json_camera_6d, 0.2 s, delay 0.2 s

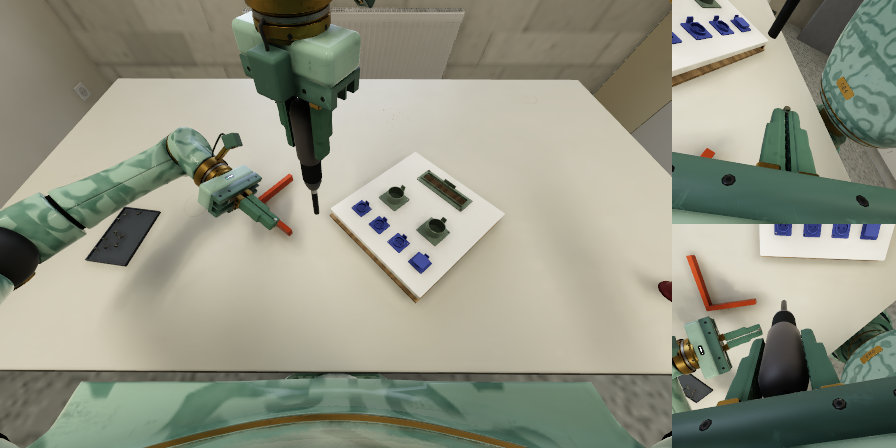R -36 -105 309, 0 53 85, 82 49 -31, 34. L -125 -6 465, 78 63 -1, -42 51 -76, 2. Base. Head 0 58. Camera 508, 0 -53 -85
{"right": {"position": [-0.036, -0.105, 0.309], "rotation": [0.576, -0.695, 0.430, 0.818, 0.487, -0.308], "gripper": 0.034}, "left": {"position": [-0.125, -0.006, 0.465], "rotation": [0.472, -0.590, -0.655, -0.415, 0.507, -0.756], "gripper": 0.002}, "base": [0.000, 0.000, 0.000], "head": [0.000, 1.013]}

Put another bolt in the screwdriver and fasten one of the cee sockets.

{"right": {"position": [-0.072, -0.080, 0.298], "rotation": [0.575, -0.694, 0.434, 0.818, 0.487, -0.306], "gripper": 0.000}, "left": {"position": [-0.089, 0.015, 0.468], "rotation": [0.159, -0.435, -0.887, -0.570, 0.693, -0.442], "gripper": 0.000}, "base": [0.000, 0.000, 0.000], "head": [0.000, 1.013]}
